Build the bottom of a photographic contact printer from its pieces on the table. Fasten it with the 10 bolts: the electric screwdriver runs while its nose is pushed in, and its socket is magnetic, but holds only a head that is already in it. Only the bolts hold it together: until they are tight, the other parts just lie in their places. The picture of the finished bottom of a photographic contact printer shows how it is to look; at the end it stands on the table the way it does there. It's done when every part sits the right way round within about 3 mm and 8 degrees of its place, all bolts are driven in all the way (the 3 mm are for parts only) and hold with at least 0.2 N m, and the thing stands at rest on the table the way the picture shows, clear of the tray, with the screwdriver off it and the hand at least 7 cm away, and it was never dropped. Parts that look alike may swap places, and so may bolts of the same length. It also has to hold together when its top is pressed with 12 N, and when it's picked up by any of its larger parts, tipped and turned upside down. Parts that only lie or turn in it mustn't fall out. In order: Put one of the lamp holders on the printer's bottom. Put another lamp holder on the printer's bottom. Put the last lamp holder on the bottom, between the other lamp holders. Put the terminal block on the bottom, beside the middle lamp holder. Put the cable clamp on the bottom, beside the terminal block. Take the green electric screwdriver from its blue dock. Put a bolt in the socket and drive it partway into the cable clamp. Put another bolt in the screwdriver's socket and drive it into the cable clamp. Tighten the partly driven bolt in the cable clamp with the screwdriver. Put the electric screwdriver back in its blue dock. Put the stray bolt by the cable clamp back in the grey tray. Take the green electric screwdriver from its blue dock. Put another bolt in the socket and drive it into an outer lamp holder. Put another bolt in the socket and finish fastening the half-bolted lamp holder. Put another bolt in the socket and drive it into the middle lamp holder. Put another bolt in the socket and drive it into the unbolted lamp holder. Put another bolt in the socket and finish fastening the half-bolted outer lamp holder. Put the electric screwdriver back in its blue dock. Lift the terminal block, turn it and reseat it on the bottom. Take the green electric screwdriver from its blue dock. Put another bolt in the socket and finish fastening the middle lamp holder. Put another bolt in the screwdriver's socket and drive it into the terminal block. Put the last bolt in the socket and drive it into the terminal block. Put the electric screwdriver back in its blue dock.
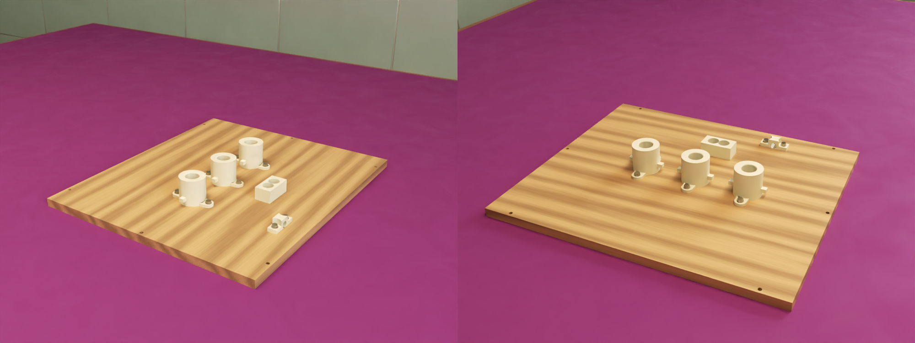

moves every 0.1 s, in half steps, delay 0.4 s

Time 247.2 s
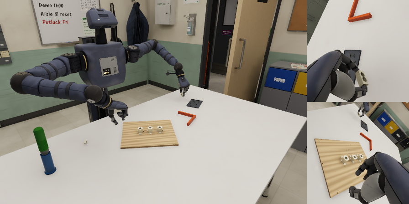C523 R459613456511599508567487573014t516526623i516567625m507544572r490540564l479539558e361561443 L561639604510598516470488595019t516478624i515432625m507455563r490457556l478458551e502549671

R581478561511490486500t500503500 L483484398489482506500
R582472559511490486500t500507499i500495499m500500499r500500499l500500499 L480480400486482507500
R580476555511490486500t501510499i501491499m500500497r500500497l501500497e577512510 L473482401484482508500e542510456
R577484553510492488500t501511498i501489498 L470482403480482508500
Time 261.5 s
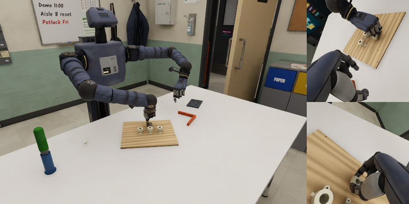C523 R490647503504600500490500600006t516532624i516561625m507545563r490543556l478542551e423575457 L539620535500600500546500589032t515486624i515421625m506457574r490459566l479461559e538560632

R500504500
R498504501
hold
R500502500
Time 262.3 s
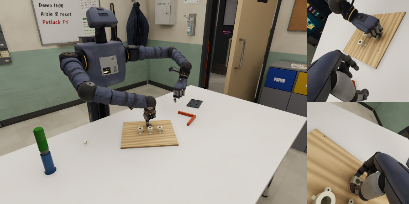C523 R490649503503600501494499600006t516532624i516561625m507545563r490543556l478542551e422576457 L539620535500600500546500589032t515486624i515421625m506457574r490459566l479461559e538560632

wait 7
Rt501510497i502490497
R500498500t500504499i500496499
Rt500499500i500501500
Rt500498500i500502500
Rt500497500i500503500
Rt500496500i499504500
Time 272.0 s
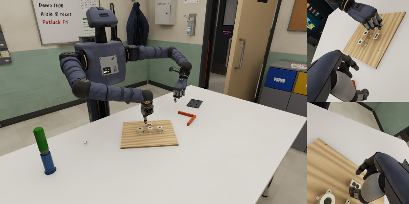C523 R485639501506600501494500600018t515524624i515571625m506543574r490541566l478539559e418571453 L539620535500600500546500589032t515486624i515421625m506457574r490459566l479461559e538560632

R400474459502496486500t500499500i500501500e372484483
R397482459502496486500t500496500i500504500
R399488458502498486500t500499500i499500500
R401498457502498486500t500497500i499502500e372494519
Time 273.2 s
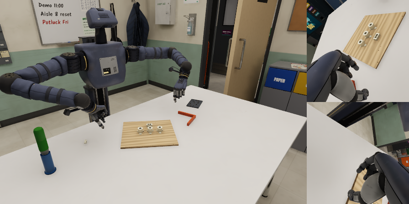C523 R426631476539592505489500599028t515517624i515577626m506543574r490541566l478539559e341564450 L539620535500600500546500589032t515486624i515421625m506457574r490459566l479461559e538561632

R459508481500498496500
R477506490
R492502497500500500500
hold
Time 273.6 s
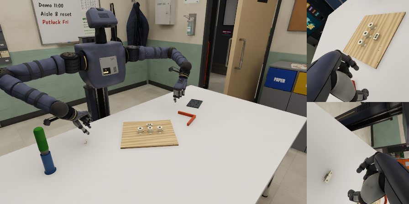C523 R408635468548587506487500599029t515517624i515577626m506543574r490541566l478539559e325560461 L539620535500600500546500589032t515486624i515421625m506457574r490459566l479461559e538561632

R500500500
R500500500
hold
hold
hold
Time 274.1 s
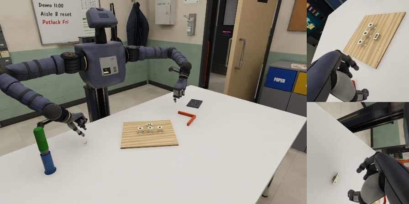C523 R404636466550586507486500599029t515517624i515577626m506543574r490541566l478539559e322559464 L539620535500600500546500589032t515486624i515421625m506457574r490459566l479461559e538561632

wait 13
R503504501499500507500
R503508501498500517500
R506512499494498528500
R509516500494498537500
R510522502494498544500
R510526502493498547500
R509532500493498539500
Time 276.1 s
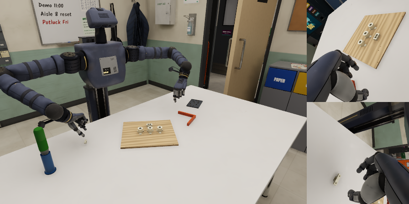C523 R404637466545589506486500599029t515517624i515577626m506543574r490541566l478539559e323560462 L539620535500600500546500589032t515486624i515421625m506457574r490459566l479461559e538561632

R506534499495500530500
R501534502498500517500
R498530501499500507500
R500524500499500503500
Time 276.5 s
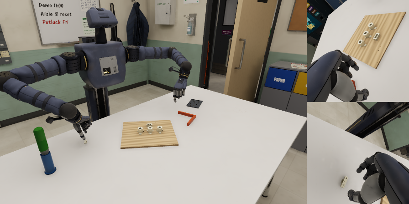C523 R405642466516599502484500599029t515517624i515577626m506543574r490541566l478539559e335563454 L539620535500600500546500589032t515486624i515421625m506457574r490459566l479461559e538561632

R502518499e512500496
R500510500
R500506500
hold
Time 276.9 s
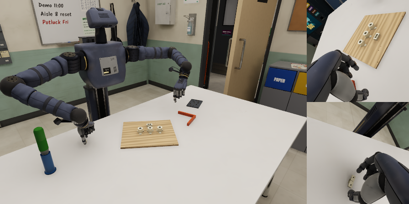C523 R405649466501600500484500599029t515517624i515577626m506543574r490541566l478539559e343567450 L539620535500600500546500589032t515486624i515421625m506457574r490459566l479461559e538561632

hold
hold
hold
hold
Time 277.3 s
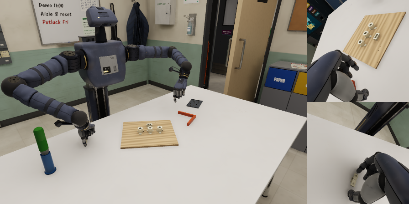C523 R405652466500600500484500599028t515517624i515577625m506543574r490541566l478539559e345567449 L539620535500600500546500589032t515486624i515421625m506457574r490459566l479461559e538560632

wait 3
R500504500497498499500t500503500i500497500
Rt500510500i500495500
R499504498t500505500
Rt500504500i500495500
Rt500503500i500494500
R499498498
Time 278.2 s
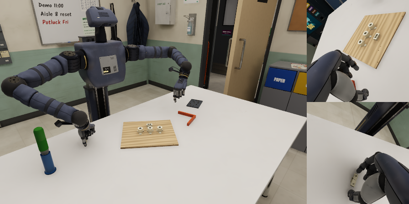C523 R405652466500600500483500599028t515517624i515577625m506543574r490541566l478539559e345567449 L539620535500600500546500589032t515486624i515421625m506457574r490459566l479461559e538560632

R499492498t500503500i501493500
R499482498t500499500i500498500
R499472498t501504499i501494499m500500499r500500499
R500474500t501507498i501492498m500500497r500500497l501500497
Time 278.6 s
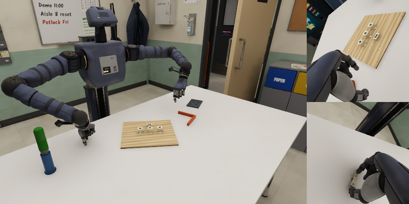C523 R405651466500600500483500599020t515524624i514575626m506543574r490541566l478539559e345567449 L539620535500600500546500589032t515486624i515421625m506457574r490459566l479461559e538560632

R501482502
Rm500500497r500500497
R500496500m500500497r500500497l500500498
Rm500500497l500500498
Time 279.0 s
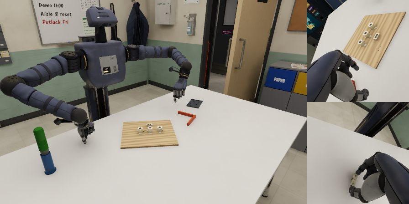C523 R405648466501600499483501599016t515526624i515570626m506543574r490541566l478539559e343566450 L539620535500600500546500589032t515486624i515421625m506457574r490459566l479461559e538560632

Rt500506499m500500497r500500497l500501498
Rm500500497l500501498
Rr500501498
Rt500507499m500501498r500501498l500501499
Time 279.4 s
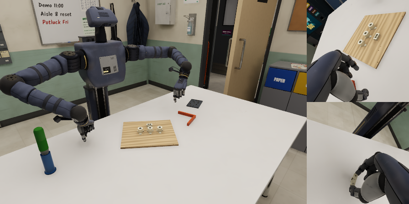C523 R405646466501600499483501599015t515526624i515569625m506543570r490540562l479539556e343565450 L539620535500600500546500589032t515486624i515421625m506457574r490459566l479461559e538560632

Rl500501499
Rr500501499
hold
hold
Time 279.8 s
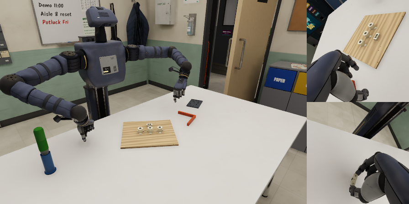C523 R405646466501600499483501599015t515526624i515569625m506543566r490541559l479540553e343565450 L539620535500600500546500589032t515486624i515421625m506457574r490459566l479461559e538560632

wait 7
Rt501507499
hold
hold
hold
hold
hold
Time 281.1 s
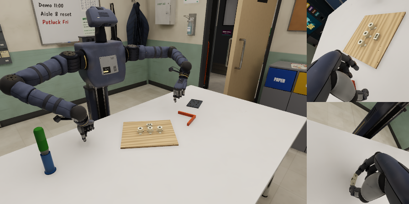C523 R405646466501600499483501599015t515527624i515569625m506544565r490542558l478541552e343565450 L539620535500600500546500589032t515486624i515421625m506457574r490459566l479461559e538560632

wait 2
R504498500499500498500 L497498495501498502500t500497500i501503500
R515496499497496495500 L492494484504494507500t500492499i501508499m500500498r500500498l500500499
R534492496494492488500 L486490469507490517500t500489499i501511499m500500497r500500497l500500497
R552486491489490483500 L478486453508486528500t501487498i501512498m500500497r500500497l501500497
R568482487486486478500 L470484437512480536500t500492499i500507499m500500497r500500497
R582480484482482473500 L462480423514474545500t500492499i500508499m500500497r500500497l501499498
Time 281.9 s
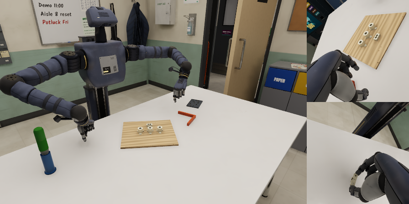C523 R406645466502600499483501598015t515527624i515569625m506544565r490542558l478541552e343565450 L538619534499600500545500589030t515484624i515423625m506457574r490459566l479461559e538560631

R591478484479482468500e539494484 L456476415515472546500t500496500i500504500m500500497r500500497l500500498
R591474484479480468500 L453474414516472548500t500494499i500506499m500500497r500500497l500500498
R590472487478478466500 L454474416515472551500t500496500m500500497r500499497l500500498
R589474490477478465500 L457478417515470551500t500494499i500506499m500500497l500499498e503512431
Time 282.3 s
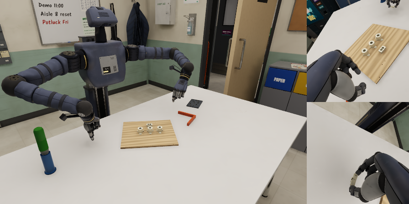C523 R418642464516598491475513596015t515527624i515569625m506544565r490542558l478541552e347565448 L532616524476597506534502594010t516471622i516435624m506457570r490460562l480461556e541561622

R586474496475478461500 L458480418514470549500t499508502i499493502m500500508r500500507l500500506
R581470501474474459500 L455480417514472549500
R578468507472472456500 L453484423515474546500t499508502
R579464513470472455500 L453486432513476543500l500500502e494518454
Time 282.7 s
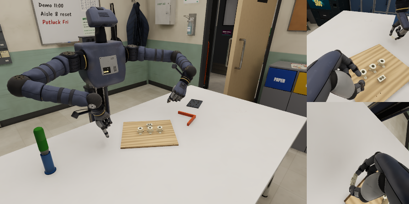C523 R439637460541589480466535588015t515527624i515569625m506544565r490542558l478541552e355565445 L521610505442581508513499599001t516465622i516441623m506457566r490459558l479460553e544564605

R576464517469472453500e514504497 L451494444510480533500
R575466518469470453500 L451502458508484523500e492526477
R567466524471470452500 L452506473503490514500
R555470532472470454500 L460512489502494508500
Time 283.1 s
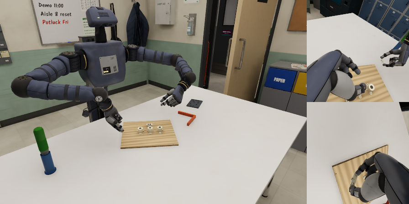C523 R458630460569568475466561571015t515527624i515569625m506544565r490542558l478541552e360565444 L510605488416555502495489599012t515473624i515434625m506457574r490459566l479461559e543568591

R543470539469470453500 L469508496
R533470546469472453500i500494499 L478508498
R524470546472474456500 L486506498
R519474542476476463500
